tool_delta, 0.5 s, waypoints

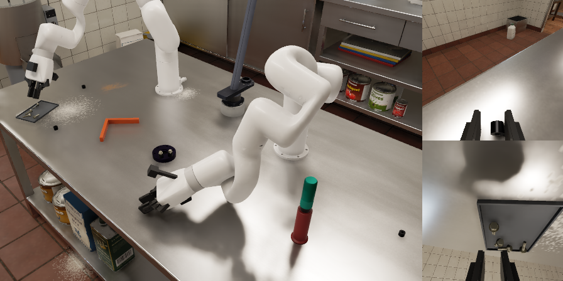R -733 791 1425, -26 82 -51, 92 5 -39, 19. L -185 831 826, -86 50 -10, -12 0 99, 28. Camera 861, 0 59 81, 100 0 0

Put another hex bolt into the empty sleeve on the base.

R500500500 L500505501
